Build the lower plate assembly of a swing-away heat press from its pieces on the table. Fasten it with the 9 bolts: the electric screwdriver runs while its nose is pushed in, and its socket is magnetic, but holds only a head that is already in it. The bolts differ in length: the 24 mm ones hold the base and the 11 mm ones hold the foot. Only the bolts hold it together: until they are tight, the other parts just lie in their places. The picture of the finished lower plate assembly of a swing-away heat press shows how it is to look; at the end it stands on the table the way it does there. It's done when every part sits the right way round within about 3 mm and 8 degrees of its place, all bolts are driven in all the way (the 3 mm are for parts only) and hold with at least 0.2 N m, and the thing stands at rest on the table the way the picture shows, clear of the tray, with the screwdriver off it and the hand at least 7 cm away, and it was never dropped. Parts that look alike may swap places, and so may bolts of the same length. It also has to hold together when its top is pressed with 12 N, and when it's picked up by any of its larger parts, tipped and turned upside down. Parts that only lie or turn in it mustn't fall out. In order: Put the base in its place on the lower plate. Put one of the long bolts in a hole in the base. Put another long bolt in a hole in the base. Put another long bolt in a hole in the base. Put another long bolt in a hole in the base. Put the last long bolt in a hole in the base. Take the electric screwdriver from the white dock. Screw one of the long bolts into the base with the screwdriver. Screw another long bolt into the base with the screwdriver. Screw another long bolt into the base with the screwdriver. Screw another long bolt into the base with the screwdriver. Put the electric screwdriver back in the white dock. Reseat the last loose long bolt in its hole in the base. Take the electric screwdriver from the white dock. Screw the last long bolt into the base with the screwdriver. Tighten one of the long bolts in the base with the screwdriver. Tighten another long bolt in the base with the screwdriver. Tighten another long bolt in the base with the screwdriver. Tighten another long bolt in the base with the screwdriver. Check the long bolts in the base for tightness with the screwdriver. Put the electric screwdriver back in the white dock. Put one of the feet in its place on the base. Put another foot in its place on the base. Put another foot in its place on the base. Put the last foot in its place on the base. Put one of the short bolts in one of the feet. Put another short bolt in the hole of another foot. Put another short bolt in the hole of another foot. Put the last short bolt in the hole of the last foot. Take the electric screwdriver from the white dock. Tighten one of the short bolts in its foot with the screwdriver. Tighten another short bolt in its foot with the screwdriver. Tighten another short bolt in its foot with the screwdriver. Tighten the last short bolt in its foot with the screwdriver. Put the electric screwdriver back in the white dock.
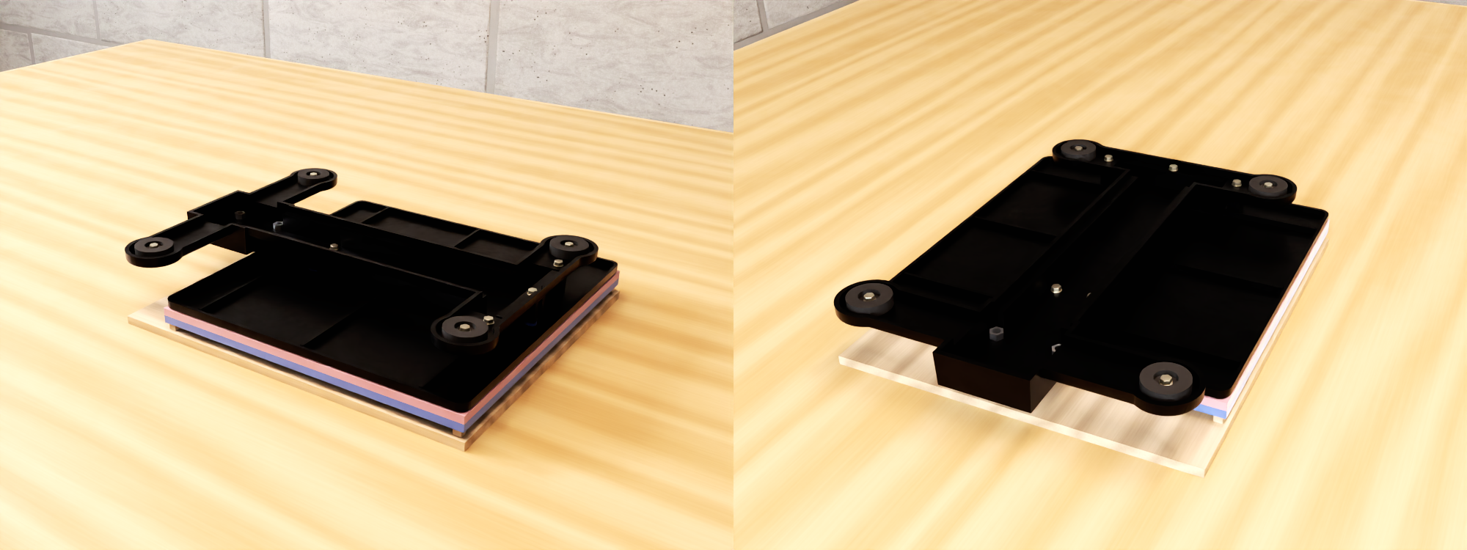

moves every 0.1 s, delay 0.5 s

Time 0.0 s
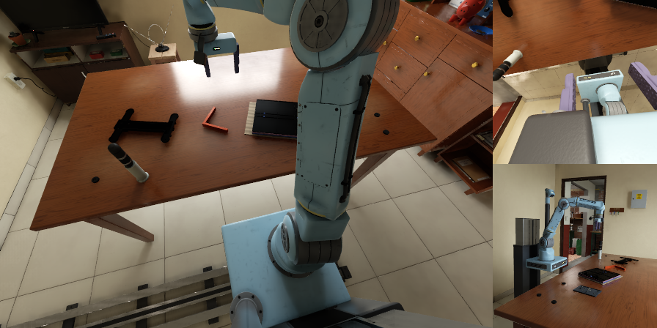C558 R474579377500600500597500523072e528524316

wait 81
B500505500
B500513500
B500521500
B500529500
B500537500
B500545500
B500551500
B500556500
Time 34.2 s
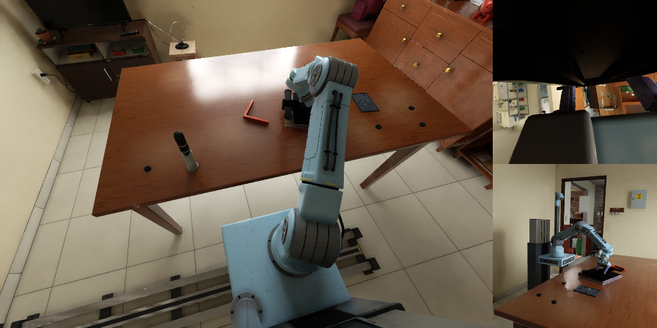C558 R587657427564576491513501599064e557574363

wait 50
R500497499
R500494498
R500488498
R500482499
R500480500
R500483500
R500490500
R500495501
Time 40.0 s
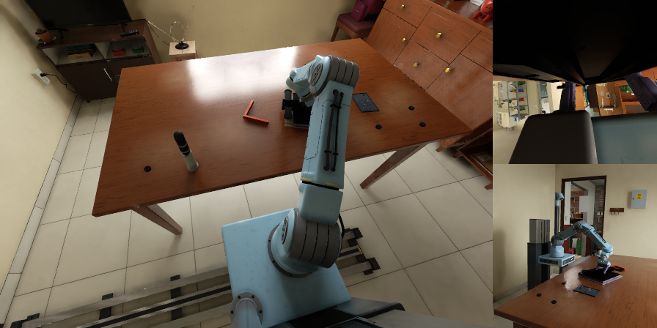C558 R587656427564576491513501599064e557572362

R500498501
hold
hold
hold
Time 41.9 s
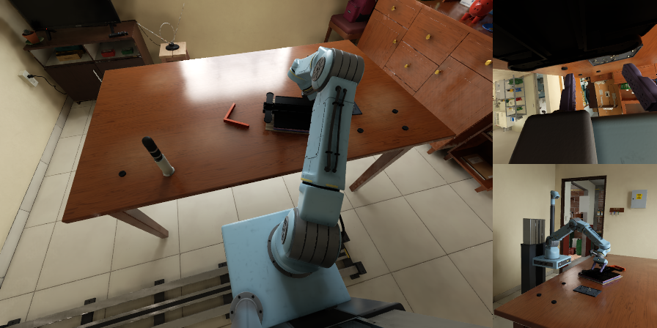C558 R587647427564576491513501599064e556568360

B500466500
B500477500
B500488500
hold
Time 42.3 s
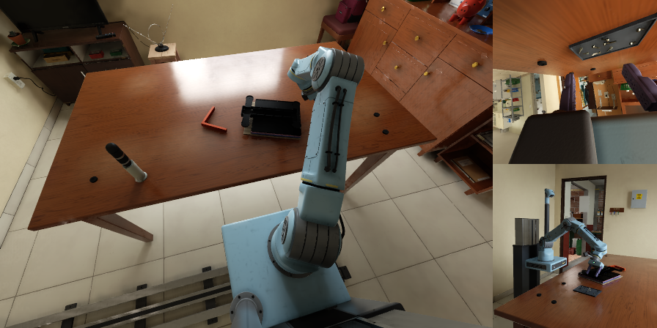C558 R587647427564576491513501599064e559568360

hold
hold
hold
hold
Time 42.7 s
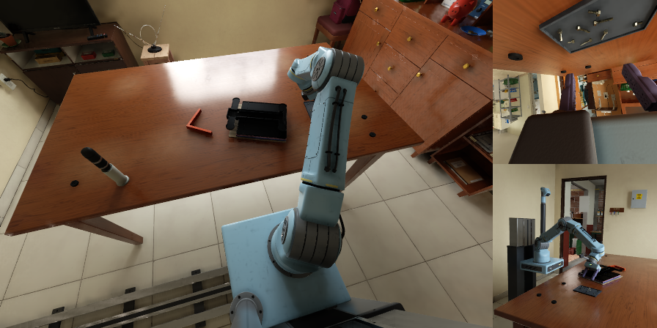C558 R587647427564576491513501599064e556568360

hold
hold
hold
hold
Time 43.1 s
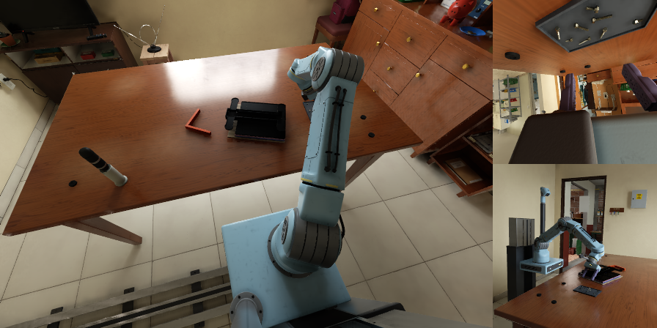C558 R587647427564576491513501599064e556568360

hold
R500500500500500500460
R499499502500498503460
R498497506501495507460
R496494512501492514465
R493492518501488521500
R494492518500487520500
R496494513500490515500
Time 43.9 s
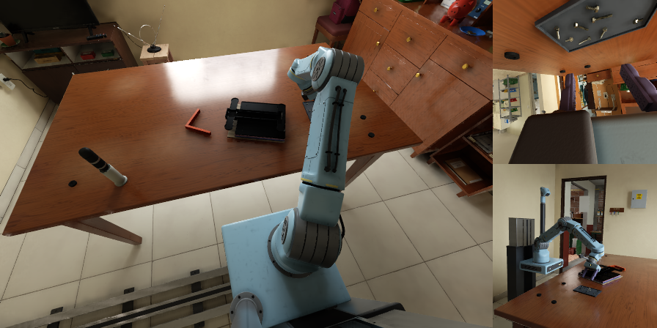C558 R587647427562578493510501599039e557567360

R497497508500494509500
R499498504500498504500
R499499501500500502500
hold
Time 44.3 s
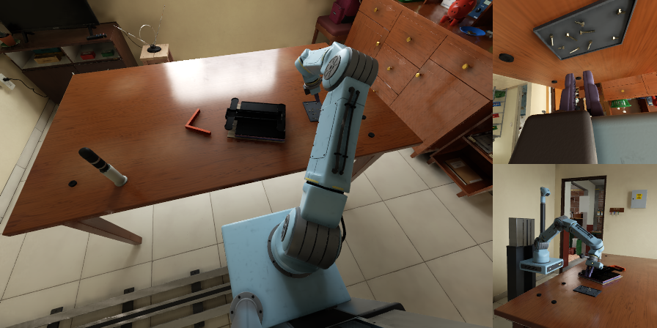C557 R585644433542591501496501600011e565567357

hold
hold
hold
hold
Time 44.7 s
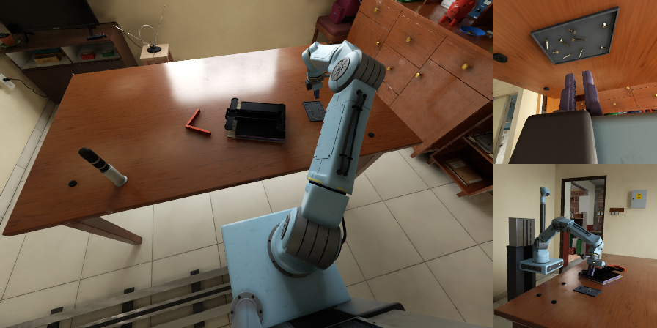C558 R584643435534594503491500600011e568568357

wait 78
R500501501500501498500
R501504503500503494500
R501509505500507488500
R501513507500512482500
R501515508500515478500
R501516509498515475500
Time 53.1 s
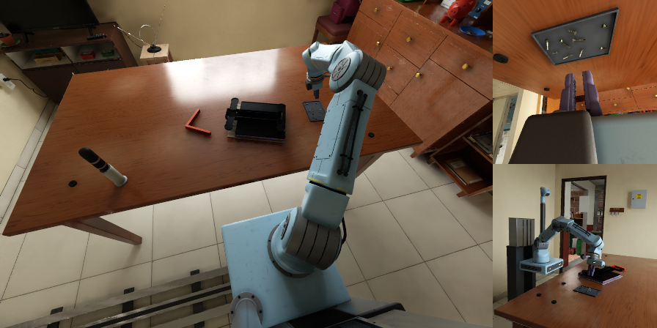C558 R584643436535594503491500600011e567568357

R501515508497514477500
R499514506497512481500
R501511504497510485500
R500511503497507488500
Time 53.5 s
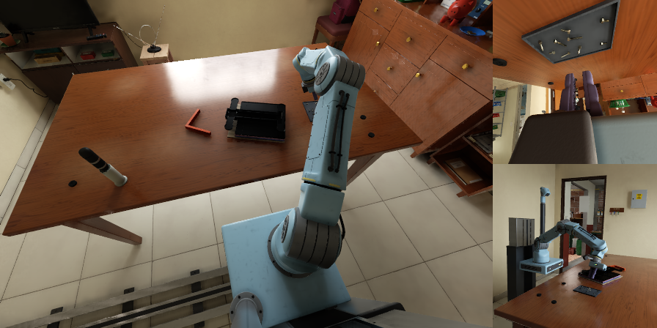C558 R585649439559580494510501599011e556576364

R499511502
R499508500500501498500
hold
R500503500
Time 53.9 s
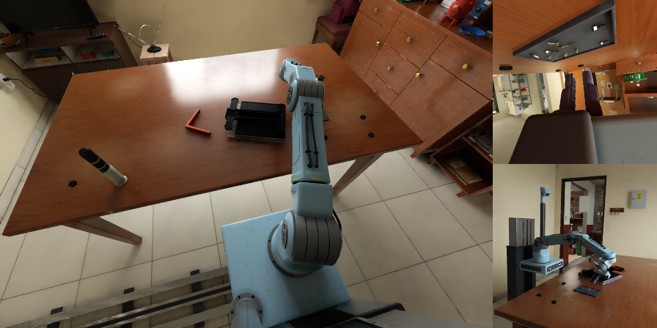C557 R585654441574564480526500597011e543599372

hold
hold
hold
hold
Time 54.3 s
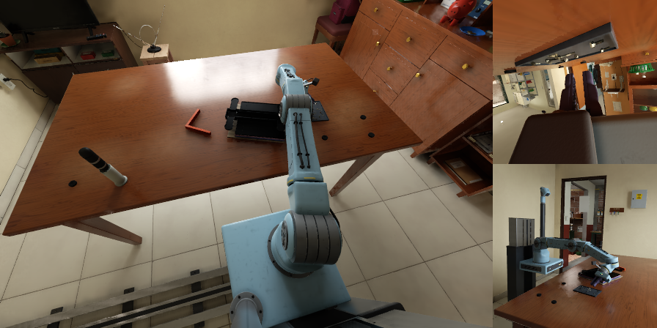C558 R585657441577559477529500596011e541608373

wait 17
R503502499
R508505497500501500500
R513508496
R515510495500501500500
R514510496
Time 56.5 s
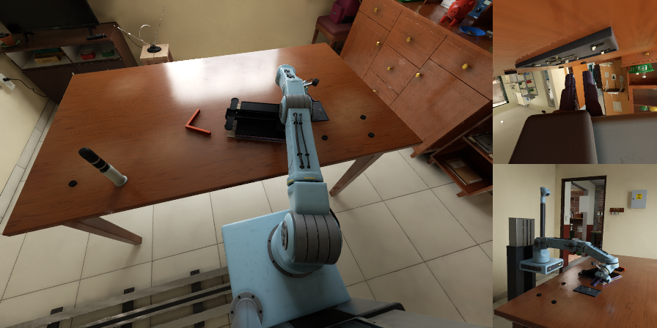C558 R585657441577559477529500596011e541608373

R511508497
R507506498
R505504498
R503504499
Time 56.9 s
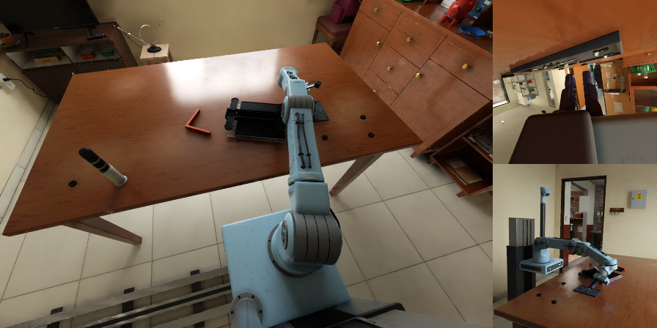C558 R590660440577559476530500595011e544608373

R502503500
hold
hold
hold
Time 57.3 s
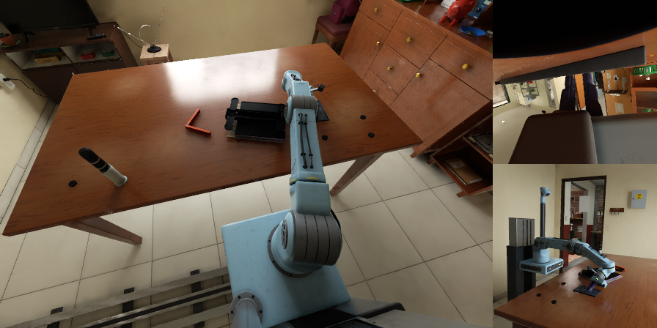C558 R594664438577559476530500595011e546609373

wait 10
R500501500499500500494
R500501500499500500494
R500501500500500500489
R500501499
hold
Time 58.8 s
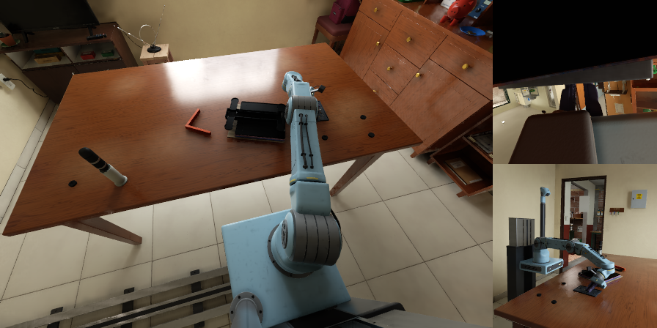C558 R594664439577559476530500595011e547609373

hold
hold
hold
hold
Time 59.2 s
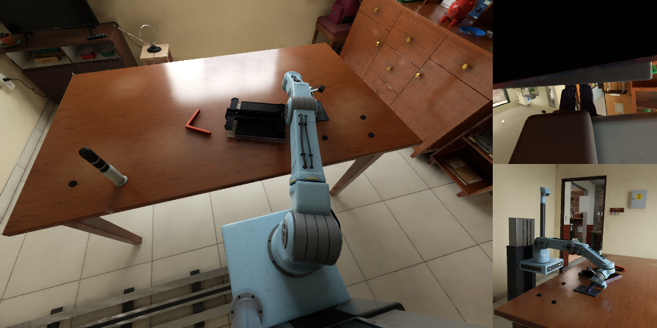C558 R594664439577559476530500595006e547610373

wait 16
R500496500
R500490500
R500480500
R500472500
R497464499501501502500
R492460498502502506500e504466494
R480468497505504514500
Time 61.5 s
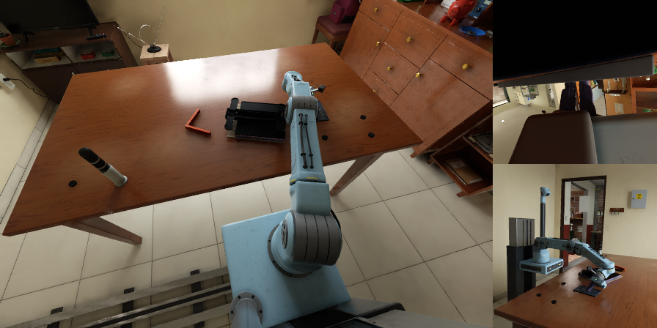C558 R594662438577559475530500595006e547608373

R468484495508506524500
R459495495511507529500
R457497495513508529500
R453498495513510528500
